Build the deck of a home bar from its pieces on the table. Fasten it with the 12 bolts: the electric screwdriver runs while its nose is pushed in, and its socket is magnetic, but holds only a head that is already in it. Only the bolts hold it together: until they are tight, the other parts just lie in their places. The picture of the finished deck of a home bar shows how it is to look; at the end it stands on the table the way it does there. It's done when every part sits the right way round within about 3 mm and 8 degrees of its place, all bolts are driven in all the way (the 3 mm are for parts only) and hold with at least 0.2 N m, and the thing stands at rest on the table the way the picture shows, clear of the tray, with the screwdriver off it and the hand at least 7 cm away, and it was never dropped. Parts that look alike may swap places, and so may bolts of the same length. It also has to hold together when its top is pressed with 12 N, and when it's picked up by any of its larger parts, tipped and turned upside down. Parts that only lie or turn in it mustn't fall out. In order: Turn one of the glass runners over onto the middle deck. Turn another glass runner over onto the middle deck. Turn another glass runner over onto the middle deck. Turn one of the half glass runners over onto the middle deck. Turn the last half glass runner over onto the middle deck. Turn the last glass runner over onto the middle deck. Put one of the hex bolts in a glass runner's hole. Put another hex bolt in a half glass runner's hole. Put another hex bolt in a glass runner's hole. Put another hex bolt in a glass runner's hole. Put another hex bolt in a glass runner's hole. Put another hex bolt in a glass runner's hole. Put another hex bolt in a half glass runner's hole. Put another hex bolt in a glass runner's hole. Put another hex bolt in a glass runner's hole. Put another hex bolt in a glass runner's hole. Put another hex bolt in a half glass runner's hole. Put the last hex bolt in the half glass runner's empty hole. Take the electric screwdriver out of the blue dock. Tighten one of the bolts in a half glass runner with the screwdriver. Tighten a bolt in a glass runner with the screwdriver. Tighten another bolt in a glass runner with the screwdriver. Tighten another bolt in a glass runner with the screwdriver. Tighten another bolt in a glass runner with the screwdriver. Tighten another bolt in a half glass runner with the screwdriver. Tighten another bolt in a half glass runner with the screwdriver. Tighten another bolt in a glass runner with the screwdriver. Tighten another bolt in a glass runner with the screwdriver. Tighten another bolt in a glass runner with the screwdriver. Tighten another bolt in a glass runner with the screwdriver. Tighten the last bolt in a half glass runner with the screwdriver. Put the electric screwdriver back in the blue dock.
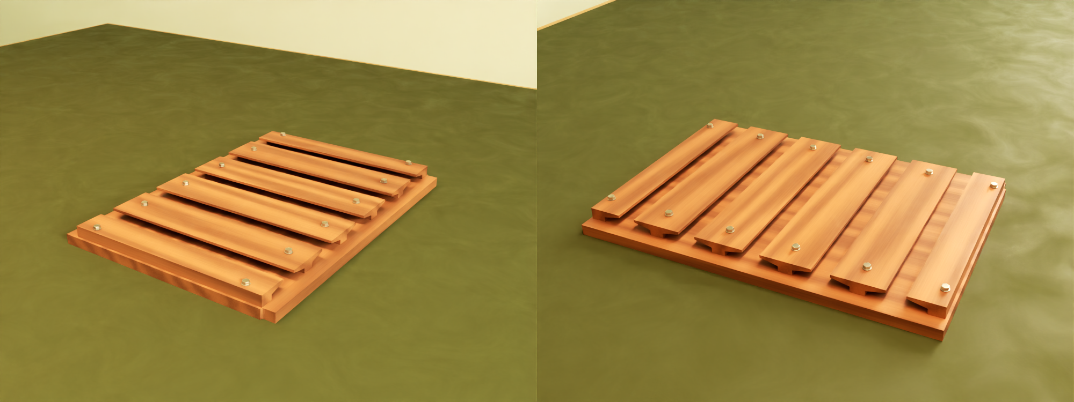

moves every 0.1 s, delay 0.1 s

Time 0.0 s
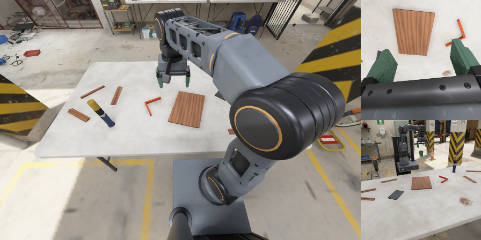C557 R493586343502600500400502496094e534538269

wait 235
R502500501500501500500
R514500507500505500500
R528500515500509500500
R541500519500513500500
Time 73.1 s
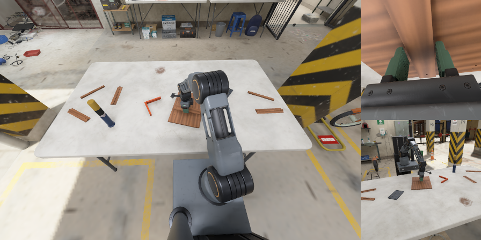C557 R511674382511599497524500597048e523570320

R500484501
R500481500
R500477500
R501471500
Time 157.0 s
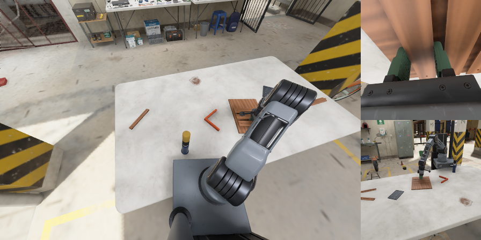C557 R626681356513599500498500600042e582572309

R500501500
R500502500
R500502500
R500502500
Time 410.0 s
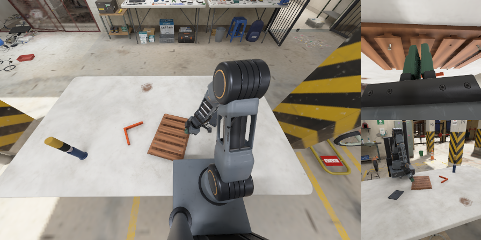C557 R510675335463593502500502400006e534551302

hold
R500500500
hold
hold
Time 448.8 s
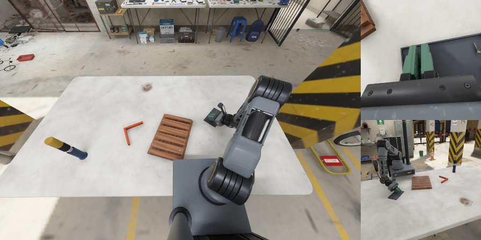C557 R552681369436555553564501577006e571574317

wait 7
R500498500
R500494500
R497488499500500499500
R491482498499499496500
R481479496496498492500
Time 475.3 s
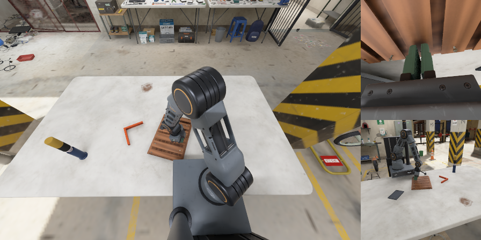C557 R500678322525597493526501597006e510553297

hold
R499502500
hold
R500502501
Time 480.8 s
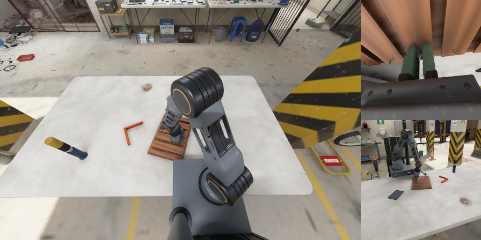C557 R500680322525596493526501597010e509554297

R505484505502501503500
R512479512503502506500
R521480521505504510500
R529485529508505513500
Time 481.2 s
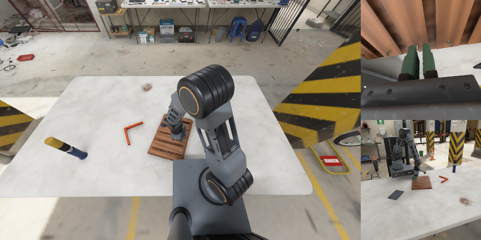C557 R502674324521598494527500596010e515550294

R534490534509505515500
R534493534509505516500
R531495532508505515500
R528496530508505513500
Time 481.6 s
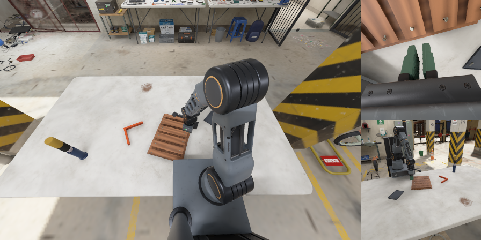C557 R514669337499600504535496594010e528546294

R526498528507504512500
R526500527507504512500
R527500528507504513500
R529500529508504513500
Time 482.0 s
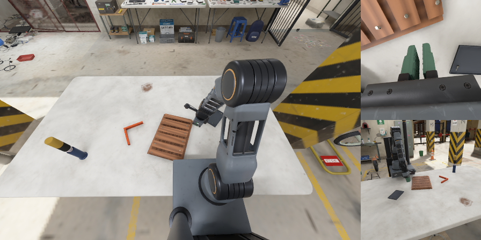C557 R525668349481597515542495590010e538547297

R532500531509505515500
R535501532510506516500
R536502533510505516500
R536504533509505516500
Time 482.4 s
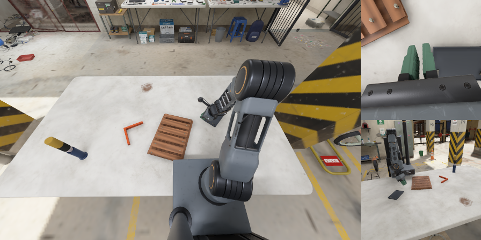C557 R538668361462588528550494586010e549552304

R535505534509506516500
R534506533509506516500
R534507531509506515500
R533509530509505515500
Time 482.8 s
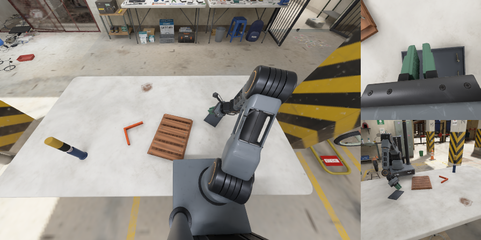C557 R553670375446573542558496581010e563562312

R529511526508504513500
R521513520505504510500
R512514512503503506500
R505513505
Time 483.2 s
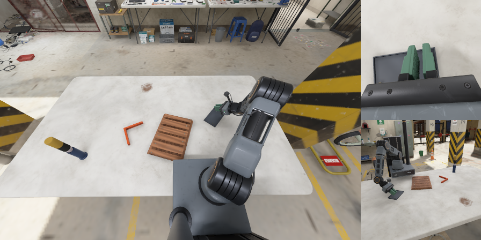C557 R564674386437557552564500577010e573576318

R502508501
hold
R500501500500500500500
hold
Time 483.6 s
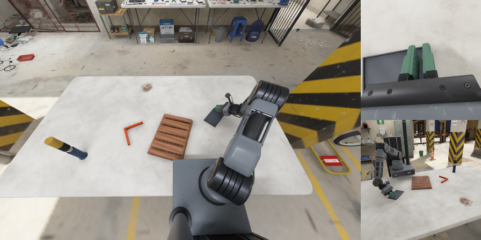C557 R566678388436555554564500576010e575580320

hold
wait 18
R500501500
R500503500
R500505500
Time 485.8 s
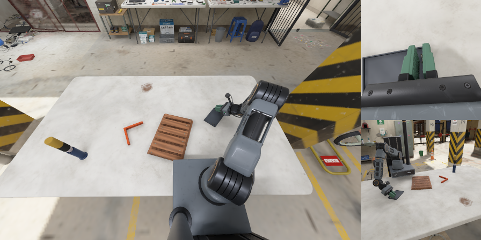C557 R566678388436555554564500576010e575580320

R500505501
R499504500
R498502499
R498501498
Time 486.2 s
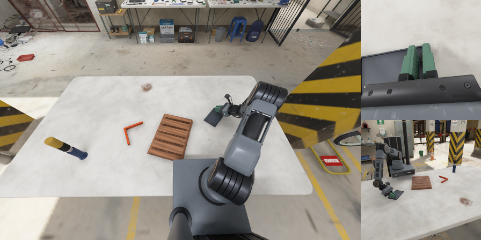C557 R566680388436555554564500576010e575582320

R499500498
R499501498
R500501498
R500502499
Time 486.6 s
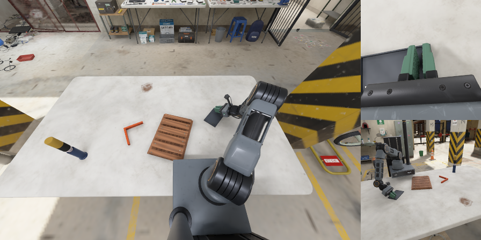C557 R565680387436555554564500576010e575582320

hold
R500501500
R500500500500500500490
hold
hold
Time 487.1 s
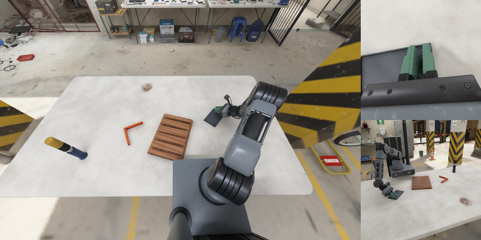C557 R565681387436555554564500576010e575582320

hold
hold
hold
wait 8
R500498500
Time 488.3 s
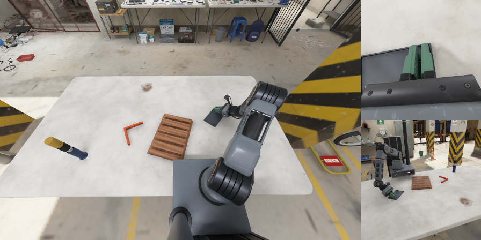C557 R565681387436555554564500576006e575582320

R500494500
R496487499500499499500
R489480497498499496500
R476478494495497492500
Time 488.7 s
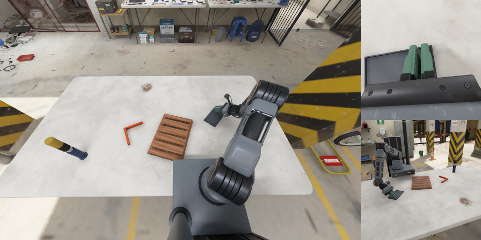C557 R564677386436556553564500577006e575580319

R463482491493496487500
R454488490492495485500
R452491490491495484500
R453493489491495484500
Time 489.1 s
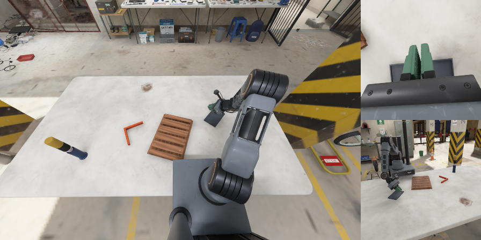C557 R551671383444569545560496580006e563567316

R455494489491495484500
R454495488491495483500
R454496487491495483500
R456497487491495485500
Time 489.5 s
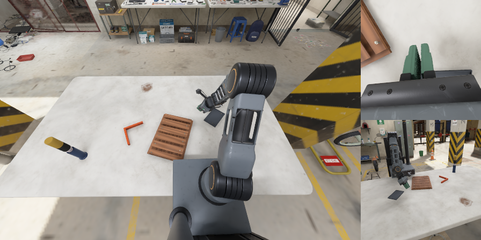C557 R530669378462588530552493585006e547558312

R460498489492496486500
R461499490492496486500
R459499489492496486500
R458500488492496485500
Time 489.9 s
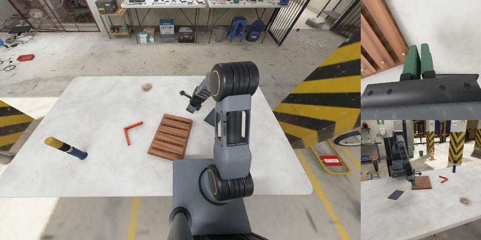C557 R513668373481597518544493589006e534556309

R456501488492495484500
R455502487491495484500
R456504487491496484500
R456505486491496484500
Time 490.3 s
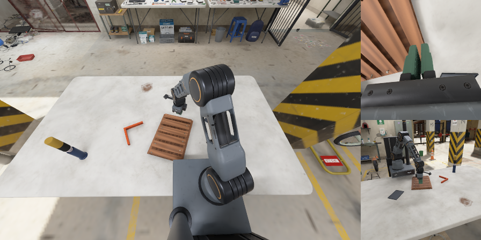C557 R497668368500600507537494593006e520559309

R455506487491495484500
R457508488491495484500
R460511489492496485500
R468513491494497488500
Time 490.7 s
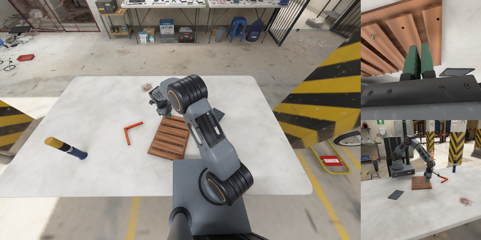C557 R477671363526596494529498596006e505569311

R478514494496497492500
R489513496497498497500
R496512498
R499508499500500500500
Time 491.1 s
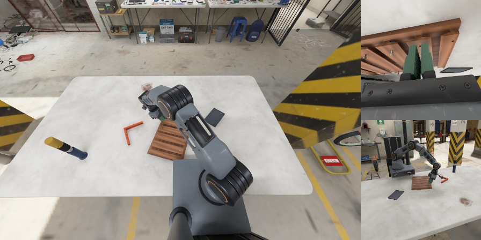C557 R469676360536593490526500597006e495580312

hold
hold
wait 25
R500501500
R500502500
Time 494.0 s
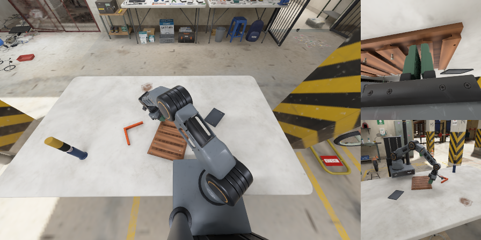C557 R469678360536593490526500597006e495581312

R500502500
R499502500
hold
R500502500
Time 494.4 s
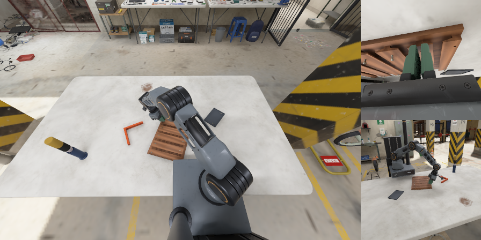C557 R468678360536593490526500597006e494582313

R500503499
R500503499
R500503500
R500503500
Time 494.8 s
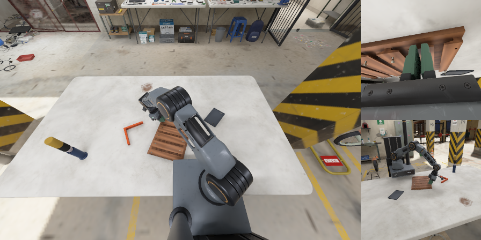C557 R468680360536593490526500597006e494582313

R500502500500500500514
R500501500500500500504
hold
hold
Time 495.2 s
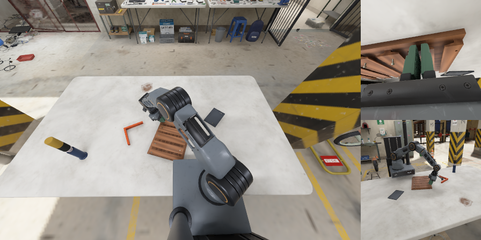C557 R468680360536593490526500597006e494583313

hold
hold
hold
hold
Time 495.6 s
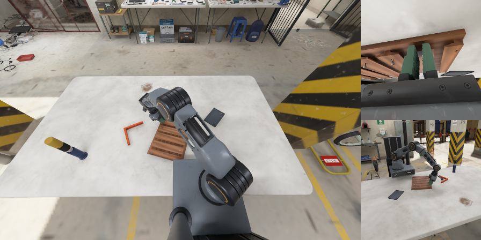C557 R468680360536593490526500597010e494583313

hold
hold
hold
hold
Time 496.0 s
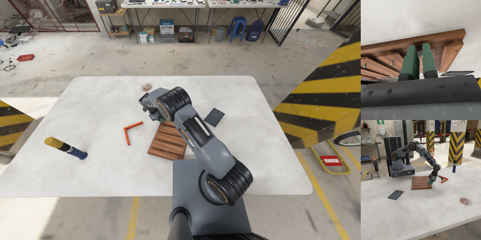C557 R468680360536593490526500597010e494583313

hold
hold
hold
hold
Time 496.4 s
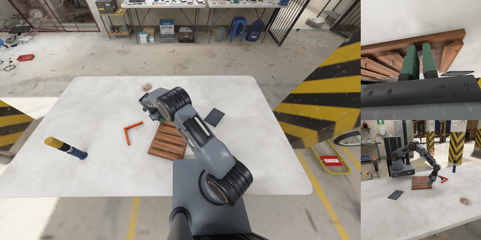C557 R468680360536593490526500597010e494583313

hold
hold
hold
hold
